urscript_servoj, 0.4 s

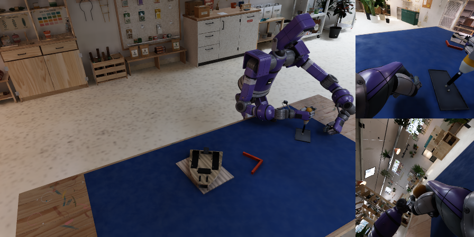R joints 25 16 -14 113 89 -34 22, 460 8 185, 1 100 5, 100 -1 4, 0, tips 36 63 103, 20 35 70, 5 34 69, -9 32 64. L joints 81 29 -64 62 102 -61 -7, 540 55 35, -52 -42 -74, -77 61 20, 0, tips 35 -65 102, 21 -42 64, 5 -40 64, -10 -38 58. Torso joints 410. Base. Camera 1396 -1404 1104, -77 34 -54, 43 90 -5
servoj([0.4366, 0.2832, -0.2457, 1.9654, 1.5542, -0.6014, 0.3836]) # right
rq_move(255) # right
set_thumb([0.036, 0.063, 0.103]) # right
set_index([0.020, 0.035, 0.070]) # right
set_middle([0.005, 0.034, 0.069]) # right
set_ring([-0.009, 0.032, 0.064]) # right
servoj([1.4184, 0.5074, -1.1135, 1.0861, 1.7795, -1.0708, -0.1233]) # left
rq_move(255) # left
set_thumb([0.035, -0.065, 0.102]) # left
set_index([0.021, -0.042, 0.064]) # left
set_middle([0.005, -0.040, 0.064]) # left
set_ring([-0.010, -0.038, 0.058]) # left
set_torso([0.410])
set_base([0.000, 0.000, 0.0000])

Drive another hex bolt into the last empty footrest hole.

servoj([0.4257, 0.2785, -0.2423, 1.9473, 1.5809, -0.6061, 0.3368]) # right
set_thumb([0.034, 0.066, 0.101]) # right
set_index([0.022, 0.044, 0.057]) # right
set_middle([0.005, 0.044, 0.061]) # right
set_ring([-0.010, 0.041, 0.053]) # right
set_index([0.021, -0.042, 0.065]) # left
set_ring([-0.010, -0.038, 0.059]) # left
